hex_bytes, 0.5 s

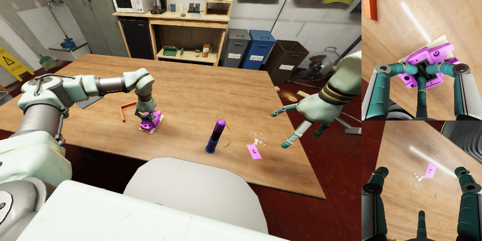R 406 366 251, 0 100 -1, -98 0 22, 142, tips 0 -82 147, 71 41 147, -71 41 147. L -176 503 428, -11 99 5, 37 0 93, 19, tips 0 18 132, 15 -9 132, -15 -9 132. Base. Camera 556, 0 78 63, 100 0 0

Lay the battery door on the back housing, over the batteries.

7FE7FC80380080080000080080080080080080080080080082B86E7CE8036F9801C898008648098577D68087AA7D1801800800800
